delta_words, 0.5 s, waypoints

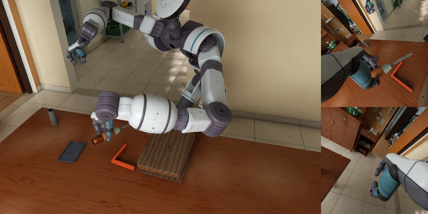R -542 697 1539, 0 100 0, -92 0 39, 10, tips 24 37 133, 26 80 135, 9 54 93. L -255 737 878, 1 100 0, 65 0 -76, 28, tips 21 -31 153, 33 -79 154, 9 -79 154. Base. Camera 971, -1 56 83, 100 2 0

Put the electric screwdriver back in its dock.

R right 0 open 1t500500500i500500500m500500499 L left 52 up 39 away 25 tipaway 2 cw 11 tipleft 8 close 14t502473492i498514496m500512495 B500500500
